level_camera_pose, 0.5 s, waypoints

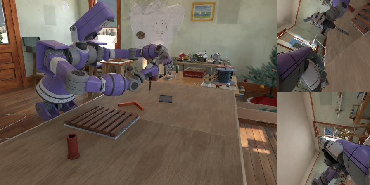R 85 147 1148, 12 -50 86, 98 -6 -17, 0, tips 67 95 80, 21 34 77, 5 29 63, -11 27 58. L 221 260 1262, 41 87 -28, 12 26 96, 0, tips 17 -36 106, 18 -58 108, 7 -43 74, -10 -40 66. Base. Camera 1237, 1 29 96, 100 -2 0
R521537537512450586598494483000t500500500i500500500m500500500r500500500 L555565565541587472512526596000t500500500i500500500m500500500r500500500 B500500500

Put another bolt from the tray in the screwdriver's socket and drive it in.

R498550530505461592599488490000t497501500i500500497m500501497r500502499 L556564567523597494458515589000t500501500i500500501
